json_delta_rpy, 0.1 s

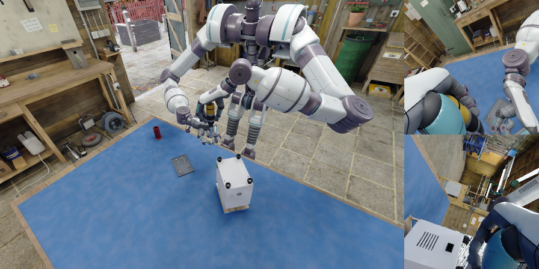R 514 69 198, 68 71 -19, -70 70 12, 0, tips 25 50 133, 28 67 135, 9 56 79. L 510 66 352, -1 0 -100, -56 83 0, 27, tips 22 -33 153, 34 -78 154, 9 -81 154. Base. Camera 1087 481 843, -60 -49 -64, -60 80 -5

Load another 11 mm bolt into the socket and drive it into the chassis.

{"left": {"grip": 0.10}}
